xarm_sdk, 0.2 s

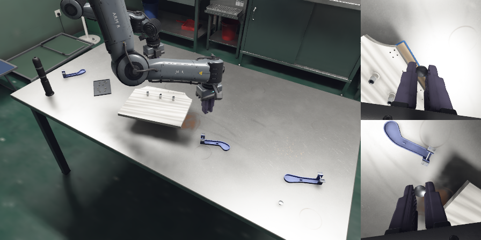R 380 -300 183, 0 0 -100, -100 -3 0, 16. L 303 109 182, 0 0 -100, 99 16 0, 16. Base. Camera -92 -1013 900, 32 66 -68, 90 -43 1
right.set_servo_cartesian([380.3, -299.6, 182.7, -179.9, -0.1, -88.0])
right.set_gripper_position(141)
left.set_servo_cartesian([302.7, 109.3, 182.1, -179.8, 0.0, 99.2])
left.set_gripper_position(141)
base.move(0.0, 0.0, 0.0)

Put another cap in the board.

right.set_gripper_position(0)
left.set_servo_cartesian([285.7, 89.7, 183.1, -179.8, 0.0, 96.2])
left.set_gripper_position(0)
